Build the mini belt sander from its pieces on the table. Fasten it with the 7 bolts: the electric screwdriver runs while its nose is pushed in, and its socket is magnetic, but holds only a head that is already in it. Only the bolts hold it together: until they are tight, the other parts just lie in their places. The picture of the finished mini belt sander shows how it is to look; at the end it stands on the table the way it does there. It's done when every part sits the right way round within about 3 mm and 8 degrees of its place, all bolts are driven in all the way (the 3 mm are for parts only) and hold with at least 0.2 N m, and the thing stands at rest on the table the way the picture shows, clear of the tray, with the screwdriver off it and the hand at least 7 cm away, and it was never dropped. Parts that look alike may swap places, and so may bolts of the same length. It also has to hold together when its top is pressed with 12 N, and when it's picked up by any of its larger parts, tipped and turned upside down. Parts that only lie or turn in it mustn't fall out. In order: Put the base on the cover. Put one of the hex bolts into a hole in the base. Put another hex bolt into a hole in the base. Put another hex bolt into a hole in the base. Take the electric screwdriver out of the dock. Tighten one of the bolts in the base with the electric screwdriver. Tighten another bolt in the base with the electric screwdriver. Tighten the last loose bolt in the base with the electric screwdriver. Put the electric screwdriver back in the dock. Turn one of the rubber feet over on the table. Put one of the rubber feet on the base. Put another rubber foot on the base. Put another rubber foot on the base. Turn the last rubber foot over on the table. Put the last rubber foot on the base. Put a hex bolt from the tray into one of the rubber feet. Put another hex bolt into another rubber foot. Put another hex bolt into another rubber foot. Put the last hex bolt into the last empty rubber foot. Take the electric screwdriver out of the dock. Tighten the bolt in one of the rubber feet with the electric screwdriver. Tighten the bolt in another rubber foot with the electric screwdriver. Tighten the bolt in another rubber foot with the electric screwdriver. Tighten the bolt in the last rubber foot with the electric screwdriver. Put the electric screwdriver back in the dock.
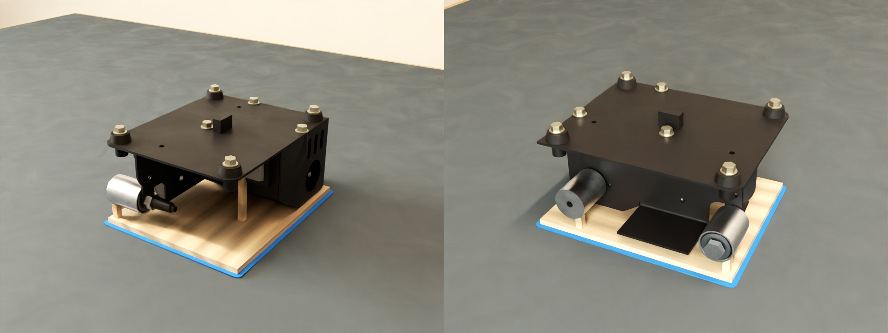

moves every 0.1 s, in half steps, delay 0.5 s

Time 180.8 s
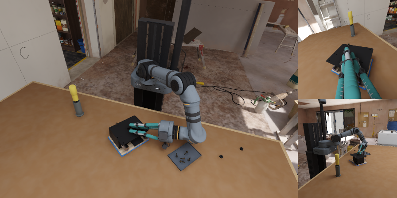C539 R497652379405519524512452587020e549592393

hold
hold
hold
hold
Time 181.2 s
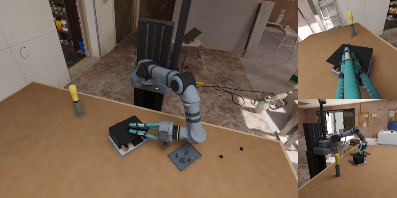C539 R497652379405519524512452587020e549592393

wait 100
R500492500
R500482500
R505470496506498497500
R509464489514496492500
R514472485521496487500
R517484482528494484500
R518490481532492481500
R519492479530490480500
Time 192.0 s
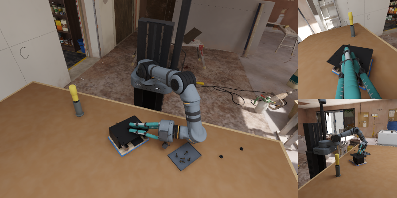C539 R497650379405519524512452587020e549591393

R518494481530488480500
R520496482530488480500
R520498482530488480500
R520498482530488480500
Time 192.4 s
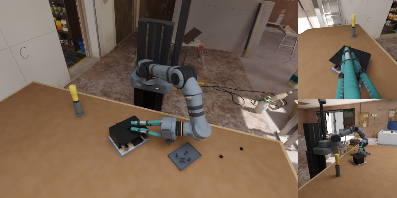C539 R500645376406524524504439579020e549585395

R519496483530486480500
R519496483529484482500
R519498483527484481500
R519500483527484481500
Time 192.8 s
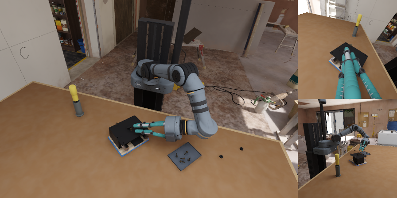C539 R504643371409534523486422561020e550582396

R521500484527484481500
R520500486527484481500
R519500488527482481500
R519500488527480481500
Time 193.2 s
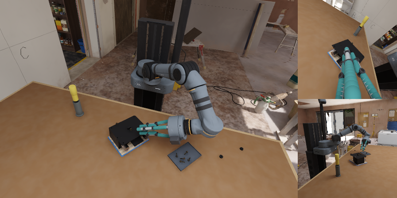C539 R508642368412541522471414543020e550581396

R521500487527480481500
R521500487527480481500
R519502488525480482500
R518502490525480482500
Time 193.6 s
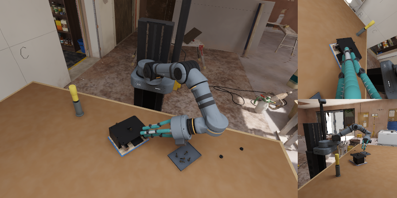C539 R513642364416550521452414517020e551580396

R521502492525478482500
R521502492525476482500
R521502492523476481500
R521500492523478481500
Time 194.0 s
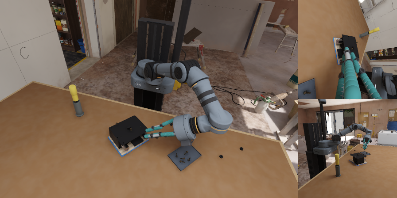C539 R517642362420557520441419495020e551579397

R521500492522476483500
R520502493522476483500
R522504494522474483500
R521504492522474483500
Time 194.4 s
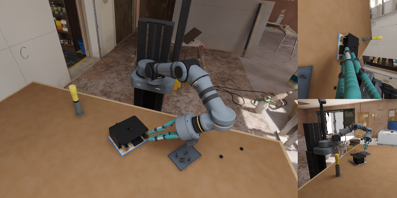C539 R521643360425564518434431471020e551578397

R523502493520474482500
R522502494519474483500
R519500495519472483500
R521502496519472483500
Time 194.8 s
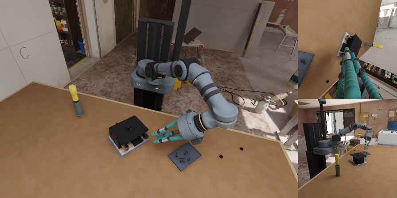C539 R526643358432571517433447448020e551578398

R520504498517472482500
R522504499517470482500
R522504499516470484500
R524504498516470484500
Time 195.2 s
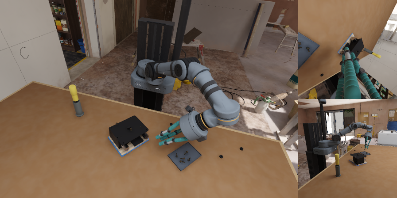C539 R531644357439578515441467426020e551577398

R524504498515470483500
R522506499515470483500
R521506500514470485500
R522506501514470485500
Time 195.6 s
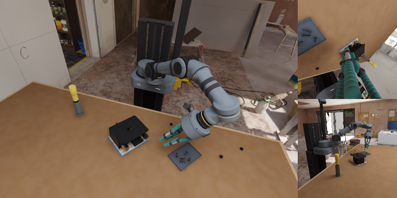C539 R535644356446583513456485412020e550575399

R524504503512468484500
R524504503512468484500
R521504503512468484500
R523506504512466484500
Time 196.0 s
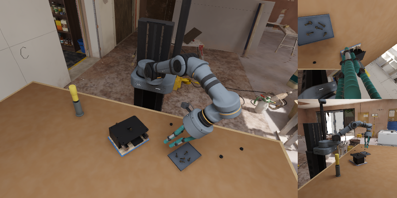C539 R540645356453587511473498404020e549573400

R523508504509466484500
R523506504508468486500
R524506507508468486500
R524506507509466484500
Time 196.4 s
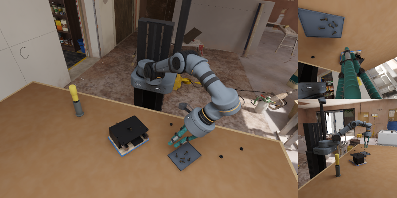C539 R545646356460591510497509400020e548571401

R524508507507466483500
R524508507506466485500
R524506507504466486500
R525508508504464486500
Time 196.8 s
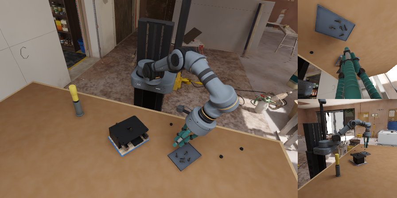C539 R550648357468595508523516404020e547568403

R523510509504464486500
R524512510504466486500
R524514510503466488500
R523516511503464488500
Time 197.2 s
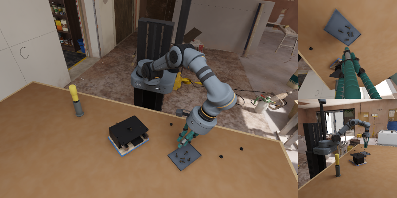C539 R555650358477597506549517414020e545566405

R525520512501464487500
R523524511499466486500
R522530510498468487500
R521540508500468488500
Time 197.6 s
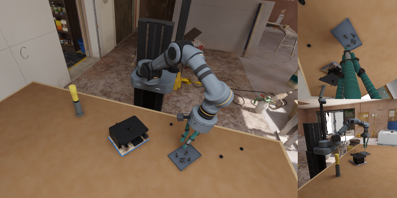C539 R560652360486599503571513431020e543563407

R517548507500476493500
R507552504499488495500
R503542502
R500526500
